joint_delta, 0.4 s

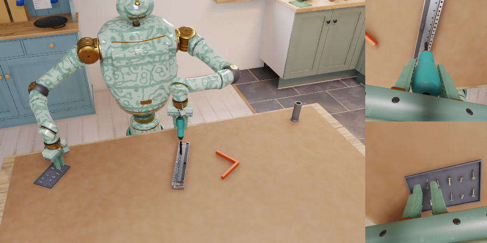R joints 1 59 -9 102 88 -101 -9, 358 -457 43, 0 0 -100, 82 -57 0, 16. L joints 77 33 -77 111 117 -120 96, 423 113 198, 0 0 -100, -35 -94 0, 37. Torso joints 344. Base. Camera 1577 -175 1108, -78 20 -60, 26 97 -1

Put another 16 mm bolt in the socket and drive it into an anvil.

R502498498497498501503496 L500501498502498499502490
